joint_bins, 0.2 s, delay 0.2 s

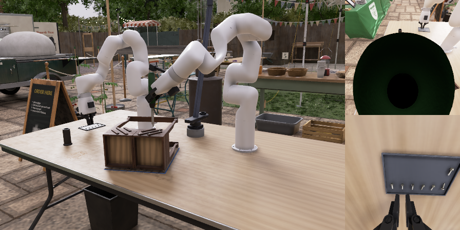R joints -79 3 19 145 7 42 25, 246 -629 55, 1 19 -98, -100 3 0, 11. L joints 7 -14 5 131 59 63 76, 458 87 307, 3 -77 -63, -100 -4 0, 29. Camera 1466 958 544, -77 -59 -23, -60 80 -3

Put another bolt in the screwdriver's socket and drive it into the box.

128 128 128 128 128 128 128 33 128 129 128 129 129 127 126 0
